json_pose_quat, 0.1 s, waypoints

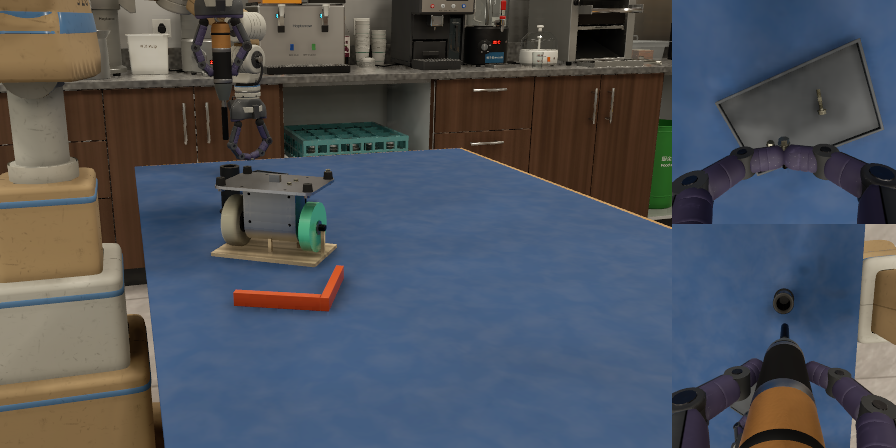R 352 -14 1042, 1 2 -100, -99 12 -1, 30, tips 0 -23 146, 0 23 146. L 441 221 812, 1 -1 -100, 92 39 0, 0, tips 0 7 130, 0 -7 131. Base. Camera 157 -1473 1139, 27 92 -27, 96 -28 0
{"right": {"position": [0.352, -0.014, 1.042], "rotation": [0.011, -0.662, 0.749, 0.001], "gripper": 0.030, "thumb": [0.000, -0.023, 0.146], "index": [0.000, 0.023, 0.146]}, "left": {"position": [0.441, 0.221, 0.812], "rotation": [0.005, 0.554, 0.833, -0.002], "gripper": 0.000, "thumb": [0.000, 0.007, 0.130], "index": [0.000, -0.007, 0.131]}, "base": [0.000, 0.000, 0.000]}

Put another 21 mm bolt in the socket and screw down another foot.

{"right": {"position": [0.352, -0.014, 1.044], "rotation": [0.004, -0.665, 0.747, 0.001], "gripper": 0.015, "thumb": [0.000, 0.001, 0.136], "index": [0.000, -0.011, 0.130]}, "left": {"position": [0.393, 0.226, 0.849], "rotation": [0.003, 0.389, 0.921, -0.002], "thumb": [0.000, 0.002, 0.127], "index": [0.000, 0.003, 0.125]}}
